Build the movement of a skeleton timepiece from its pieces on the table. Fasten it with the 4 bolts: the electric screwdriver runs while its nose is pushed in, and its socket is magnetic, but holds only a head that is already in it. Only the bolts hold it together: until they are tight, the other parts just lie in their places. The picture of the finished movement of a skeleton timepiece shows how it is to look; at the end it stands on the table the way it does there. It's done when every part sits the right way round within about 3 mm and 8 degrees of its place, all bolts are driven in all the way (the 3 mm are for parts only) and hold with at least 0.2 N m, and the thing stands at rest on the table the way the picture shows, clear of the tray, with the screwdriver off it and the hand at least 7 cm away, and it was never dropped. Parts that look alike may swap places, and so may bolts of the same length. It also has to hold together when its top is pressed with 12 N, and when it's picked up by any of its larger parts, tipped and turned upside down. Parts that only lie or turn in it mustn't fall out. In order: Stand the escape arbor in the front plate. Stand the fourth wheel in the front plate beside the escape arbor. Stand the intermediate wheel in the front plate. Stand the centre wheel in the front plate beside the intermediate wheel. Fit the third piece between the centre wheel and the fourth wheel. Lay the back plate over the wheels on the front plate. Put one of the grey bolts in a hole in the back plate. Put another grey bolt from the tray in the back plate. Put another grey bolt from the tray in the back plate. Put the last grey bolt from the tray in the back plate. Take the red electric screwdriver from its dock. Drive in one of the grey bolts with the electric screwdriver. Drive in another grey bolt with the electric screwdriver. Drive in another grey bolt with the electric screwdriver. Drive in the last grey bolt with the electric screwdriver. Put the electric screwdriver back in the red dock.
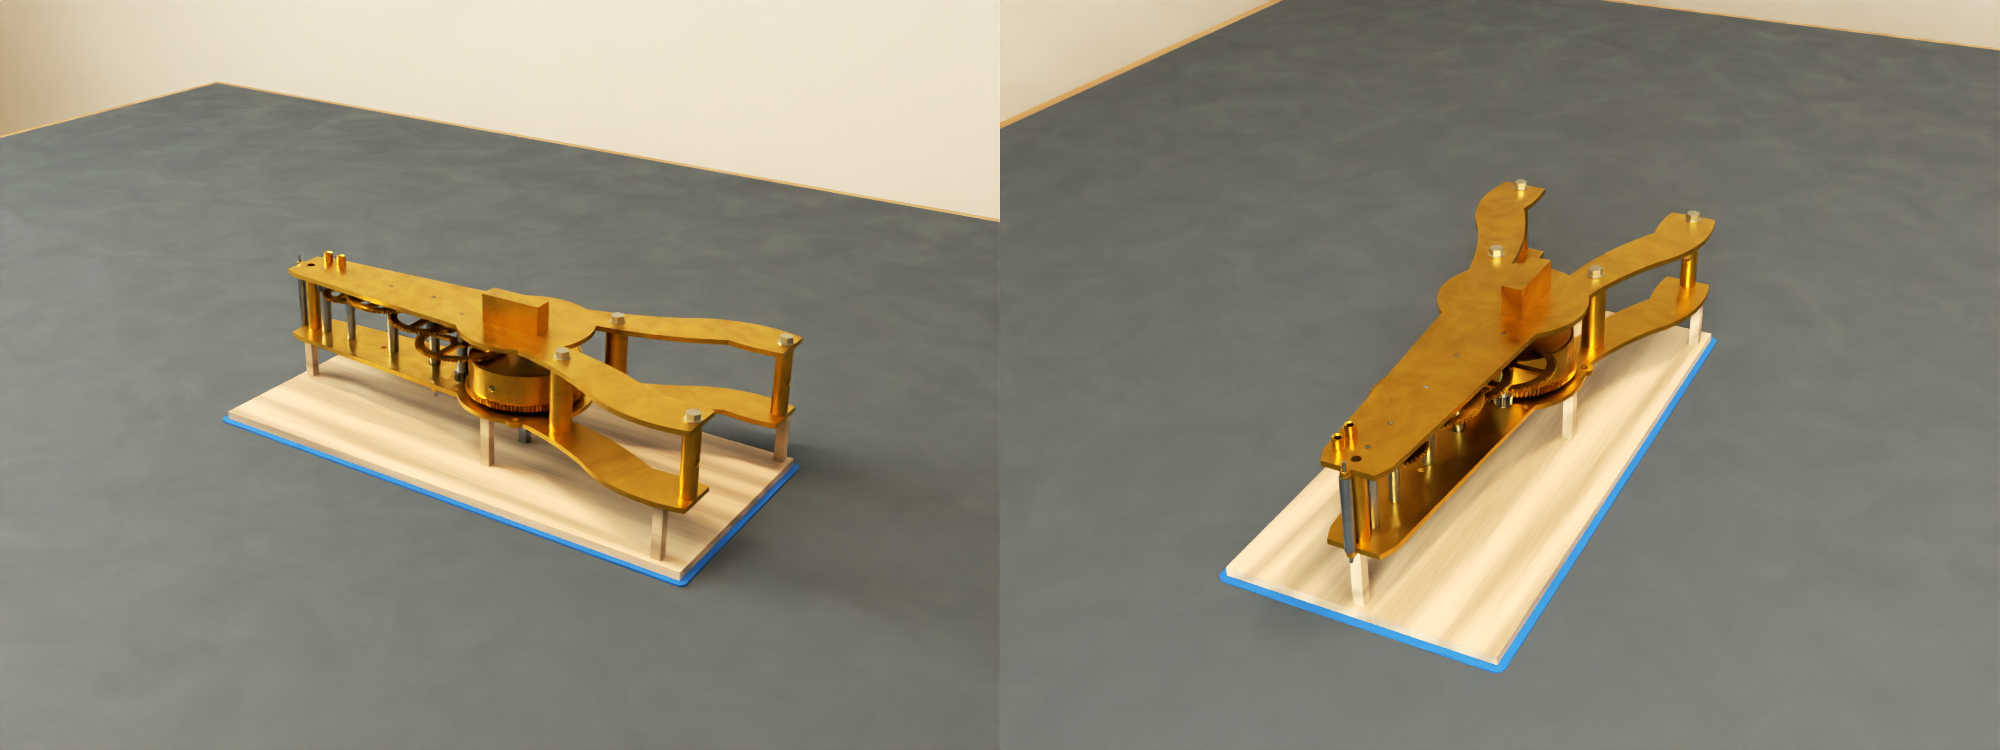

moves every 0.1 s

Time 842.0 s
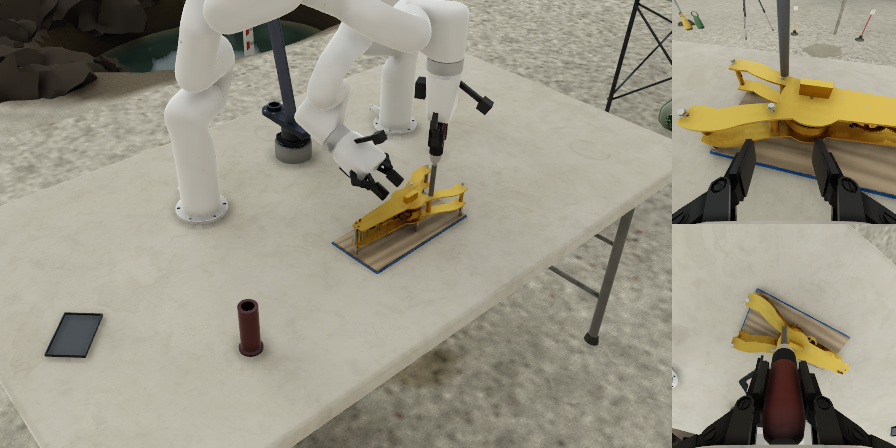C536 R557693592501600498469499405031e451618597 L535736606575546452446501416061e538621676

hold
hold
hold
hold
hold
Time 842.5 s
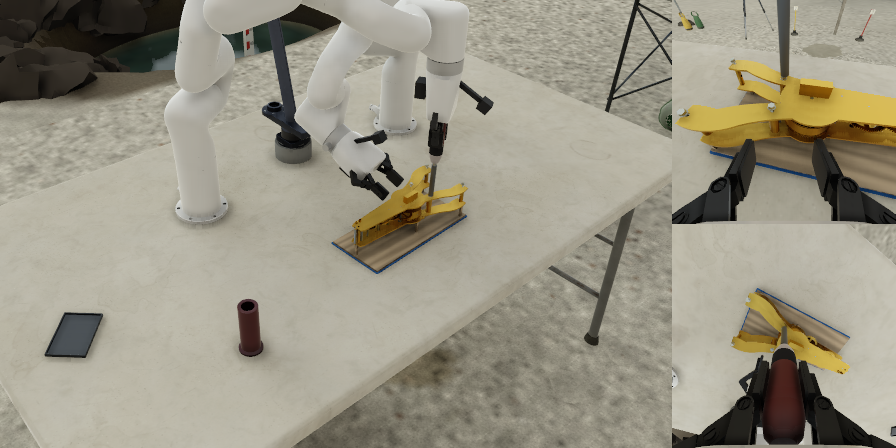C536 R557693592501600498469499405031e451618597 L535736606575546452446501416061e538621676

hold
hold
hold
hold
hold
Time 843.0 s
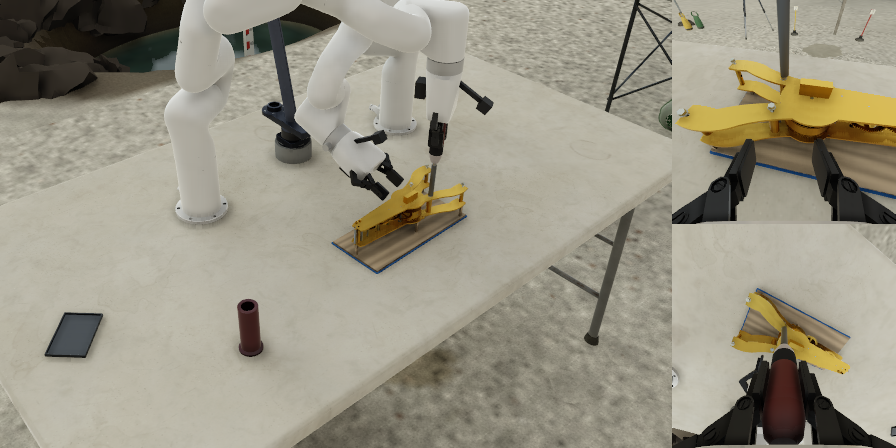C536 R557693592501600498469499405031e451618597 L535736606575546452446501416061e538621676

hold
hold
hold
hold
hold
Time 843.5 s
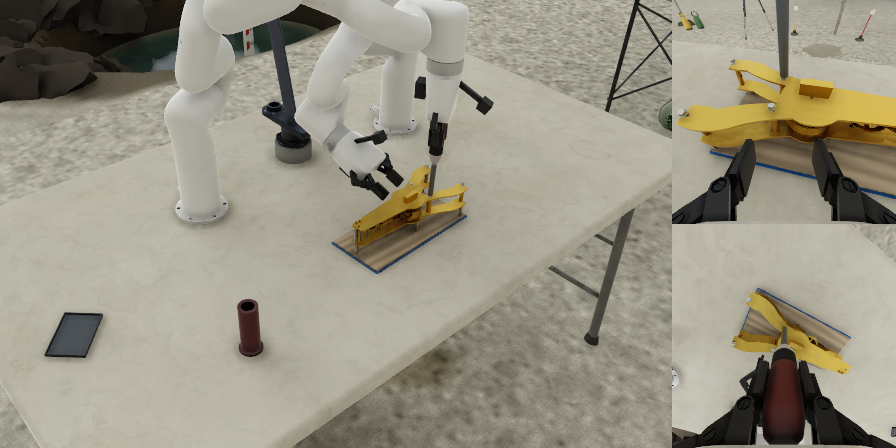C536 R557693593501600499469499405031e451618597 L535736606575546452446501416061e538621676

hold
hold
R499508500
R499508500
hold
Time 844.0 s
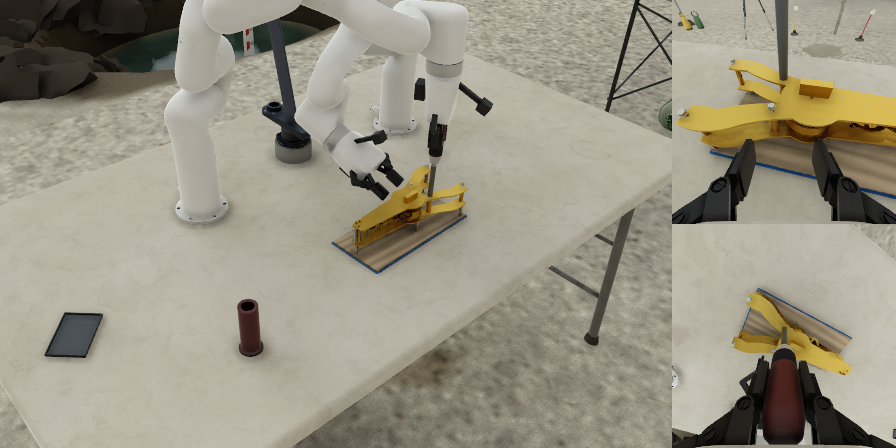C536 R557694593502600499469499405031e451618597 L535736606575546452446501416061e538621676

R500508500
hold
R499508500
R499508500
hold
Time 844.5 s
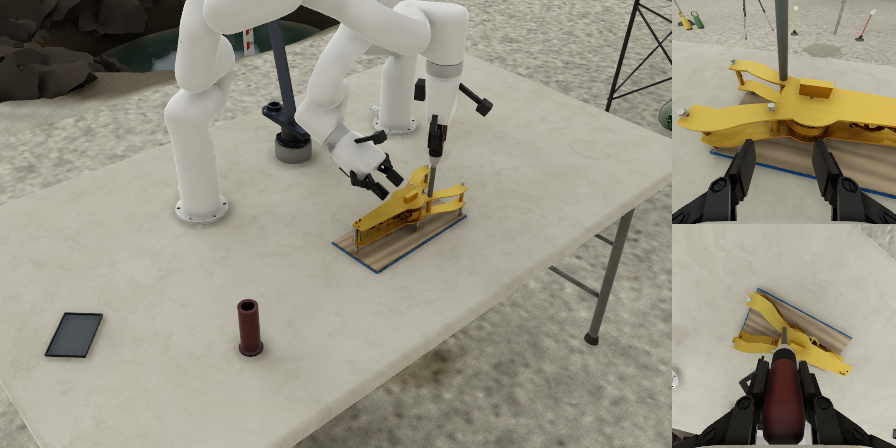C536 R557694593502600499469499405030e451618597 L535736606575546452446501416061e538621676

hold
hold
hold
Re500500496
hold
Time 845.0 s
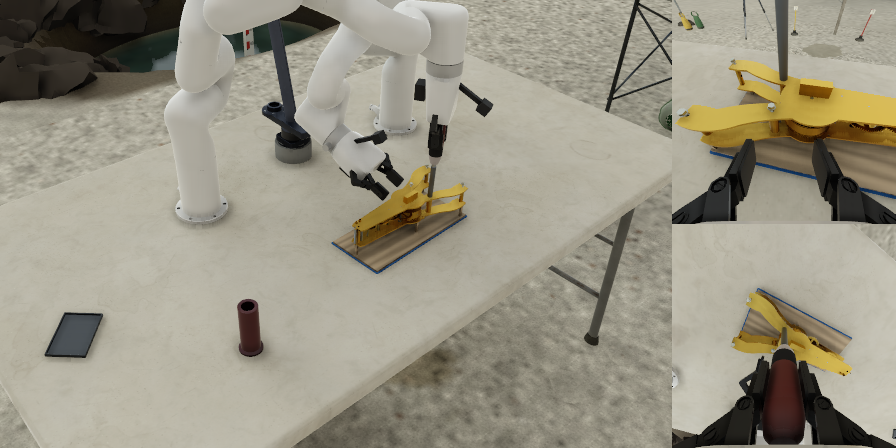C536 R557694593501600499469499405030e451618596 L535736606575546452446501416061e538621676

hold
hold
hold
hold
hold
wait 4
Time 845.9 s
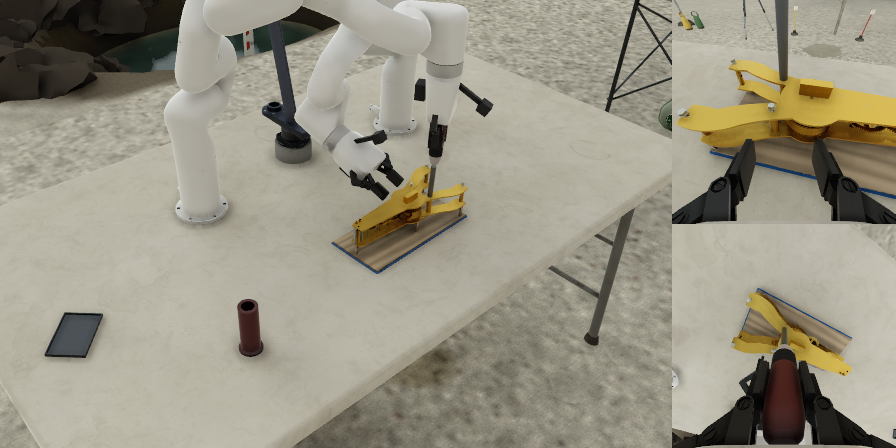C536 R557694592501600499469499405030e451618596 L535736606575546452446501416061e538621676

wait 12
R499508500
hold
hold
hold
hold
hold
hold
hold
R499507500
R499504500
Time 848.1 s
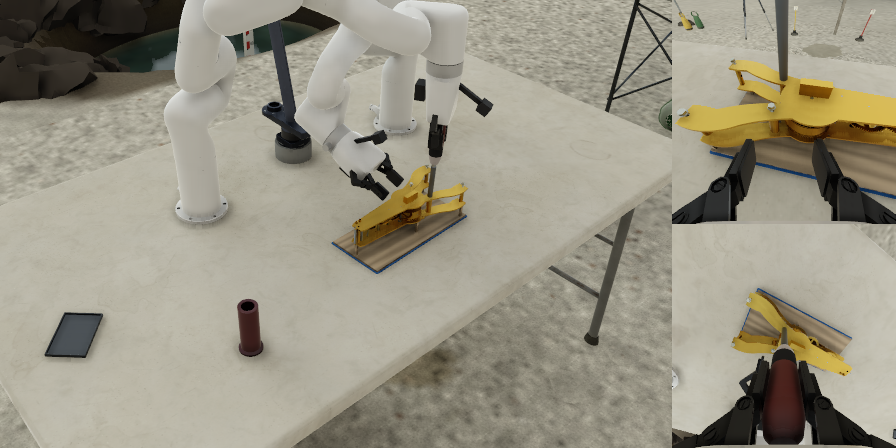C536 R557694592502600499469499405030e451618596 L535736606575546452446501416061e538621676

R499502500
R499500500
R500496501
R500491501
R497485504
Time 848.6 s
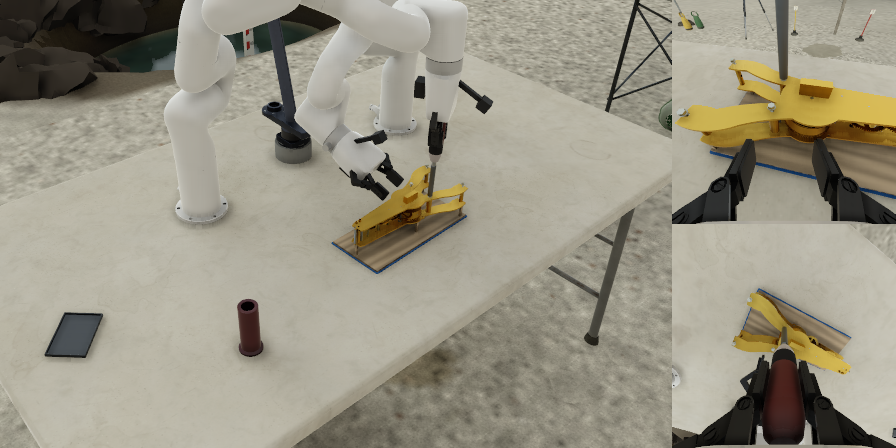C536 R557692593502600499469500405030e450618596 L535736606575546452446501416061e538621676

R490481509
R483486515500500500500
R479495518
R480499518
R485503515
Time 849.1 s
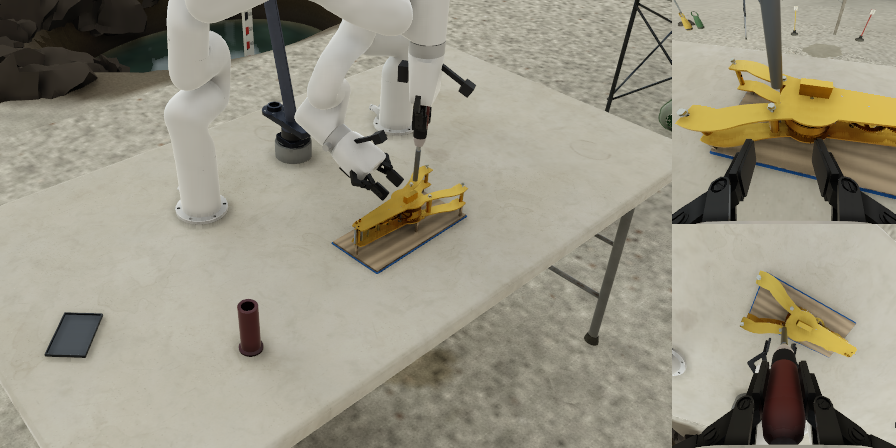C536 R548688601502600499469500405030e441614600 L535736606575546452446501416061e538621676

R490504510
R495506504
R499505501
R500503500
hold
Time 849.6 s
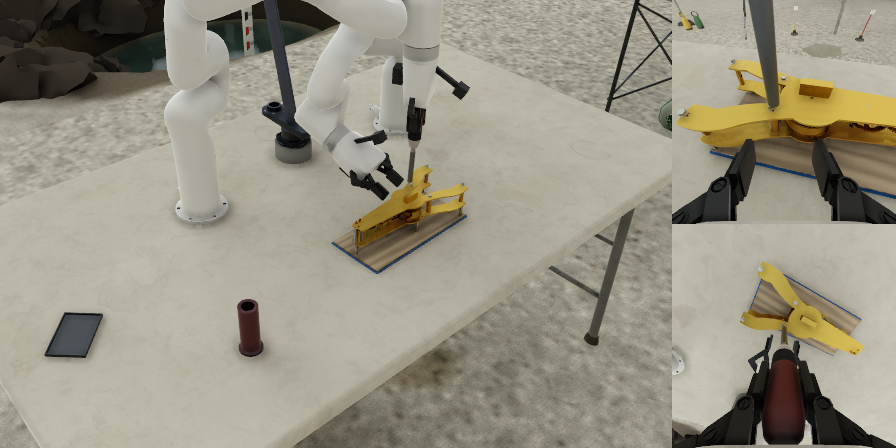C536 R546690603502600499469500405030e439614601 L535736606575546452446501416061e538621676

hold
R500499500500500499500
hold
hold
hold
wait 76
